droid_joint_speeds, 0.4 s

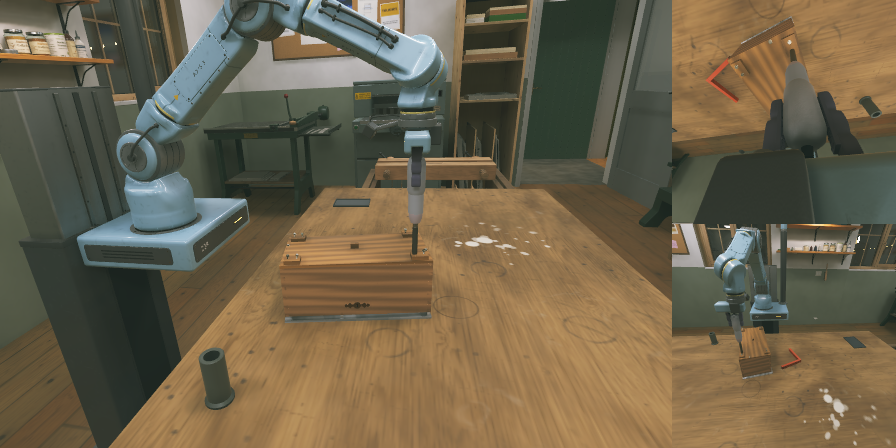R joints 2 43 -5 75 -17 73 -28, 668 -54 304, 0 0 -100, 1 -100 0, 34. Torso joints 592. Base. Camera 664 -782 479, -20 91 -35, 98 20 -5

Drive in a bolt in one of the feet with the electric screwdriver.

[0.00, 0.00, 0.00, 0.00, 0.00, 0.00, 0.00, 1.00, 0.000, 0.000, 0.000, 0.000]
